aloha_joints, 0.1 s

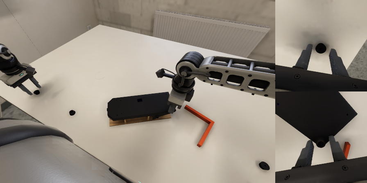R joints 86 8 -102 88 -94 77 -10, 413 26 76, 0 0 -100, 100 0 0, 36. L joints 55 97 -92 65 -69 59 -122, 224 687 35, 0 0 -100, -100 -10 0, 40. Torso joints 383. Base. Head 27 50. Camera 109 35 491, 57 29 -77, 45 -89 0
[0.959, 1.691, -1.604, 1.141, -1.198, 1.032, -2.132, 0.36, 1.499, 0.147, -1.786, 1.532, -1.635, 1.342, -0.172, 0.33, 0.383, 0.000, 0.000, 0.000, 0.469, 0.873]

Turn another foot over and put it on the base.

[0.955, 1.679, -1.612, 1.128, -1.189, 1.024, -2.138, 0.36, 1.499, 0.147, -1.786, 1.532, -1.635, 1.342, -0.172, 0.33, 0.383, 0.000, 0.000, 0.000, 0.469, 0.873]
